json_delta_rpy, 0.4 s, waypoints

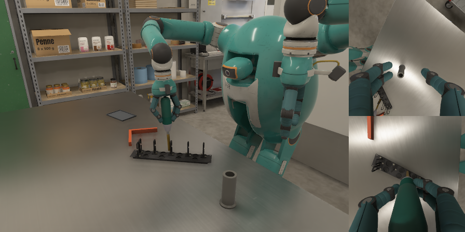R 461 -33 915, -3 4 -100, -98 17 3, 26, tips 0 -22 145, 12 21 146, -12 22 146. L 422 430 1042, -1 0 -100, 87 50 -1, 60, tips 0 39 146, 12 -38 147, -12 -37 147. Base. Camera 889 732 1259, -48 -80 -36, -85 52 -2

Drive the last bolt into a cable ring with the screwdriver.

{"right": {"position": {"x": -2.4, "y": 1.9, "z": -4.8}, "rotation": {"roll": -0.4, "pitch": -0.5, "yaw": -0.2}, "grip": 0.09, "thumb": {"thumb_x": 0.0, "thumb_y": 26.7, "thumb_z": -11.4}, "index": {"index_x": 0.0, "index_y": -20.6, "index_z": -8.7}, "middle": {"middle_x": 0.0, "middle_y": -22.4, "middle_z": -9.4}}, "left": {"position": {"x": -0.2, "y": 0.0, "z": 0.1}, "grip": 0.48, "thumb": {"thumb_x": 0.0, "thumb_y": 0.3, "thumb_z": 0.0}, "index": {"index_x": 0.0, "index_y": -0.3, "index_z": 0.0}, "middle": {"middle_x": 0.0, "middle_y": -0.2, "middle_z": 0.0}}, "base": {"forward": 0.0, "left": 0.1, "turn_left": 0.0}}
